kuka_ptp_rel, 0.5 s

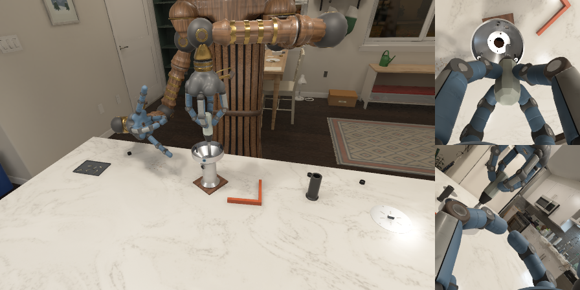R joints 88 22 -76 107 120 -71 18, 620 -208 1028, 34 91 23, 94 -35 0, 9, tips 0 -14 163, 146 0 158, 0 14 163, -146 0 157. L joints 24 99 -87 97 99 -91 -18, 665 -3 1073, 0 -1 -100, 1 100 -1, 27, tips 0 23 177, 23 0 178, 0 -24 178, -23 0 178. Torso joints 287. Base. Camera 1384 189 1434, -83 -18 -53, -19 98 -5

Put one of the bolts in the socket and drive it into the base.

R: PTP_REL {A1 -0.14, A2 0.07, A3 0.06, A4 -0.11, A5 0.04, A6 0.05, A7 -0.04}
L: PTP_REL {A1 -0.09, A2 -0.94, A3 -0.64, A4 0.05, A5 -0.97, A6 0.51, A7 0.01}
L: GRIP(12.5)
L: SET_ring({ring_x -0.9, ring_y 0.8, ring_z 1.0})
